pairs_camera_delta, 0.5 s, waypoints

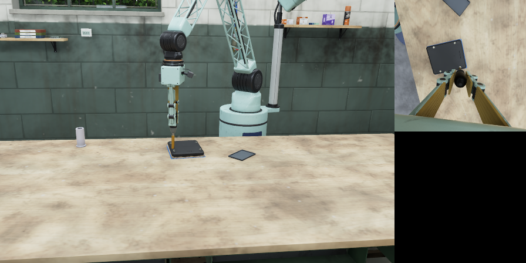R -107 -54 1555, -2 96 29, -15 29 -95, 32. Base. Camera 580, 2 -96 -29

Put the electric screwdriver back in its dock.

position x=-184 y=-76 z=+27 rotation rx=+0.0 ry=+0.0 rz=+0.1 grip=-12 | base forward=+0 left=+0 turn_left=+0.0
